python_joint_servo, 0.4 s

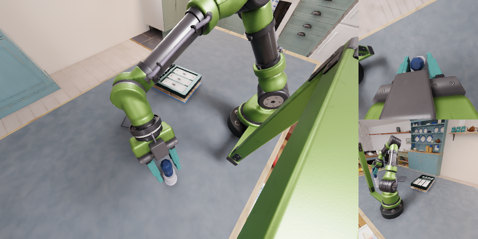R joints -24 33 50 95 -12 77 -121, 99 413 175, -53 15 -84, 26 97 1, 45. Camera 27 448 533, 36 -41 -84, -75 -67 0
arm.servo_j([-0.416, 0.577, 0.878, 1.664, -0.217, 1.337, -2.116])
arm.gripper.move(0.045)

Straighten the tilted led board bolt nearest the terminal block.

arm.servo_j([-0.360, 0.534, 0.899, 1.551, -0.276, 1.545, -2.193])
arm.gripper.move(0.053)
